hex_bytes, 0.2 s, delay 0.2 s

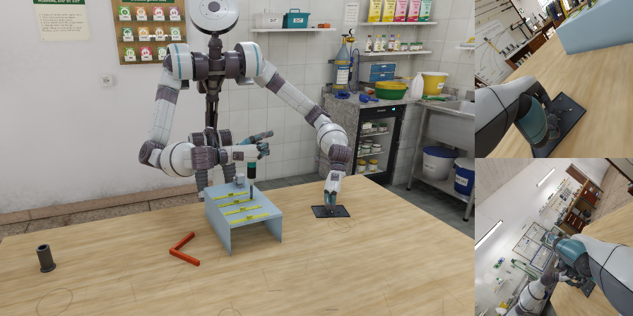R 98 408 1176, 62 2 79, 79 1 -62, 0, tips 86 117 98, 32 54 88, 7 54 88. L 396 735 1240, -3 100 -5, 30 6 95, 0, tips 24 -45 133, 27 -71 136, 8 -54 93. Base. Camera 752, 0 37 93, 100 1 0

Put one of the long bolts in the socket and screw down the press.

83580180F800800800FFF8008008008008008008008008008537E1822800800800FFF800800800800800800800800800800800800
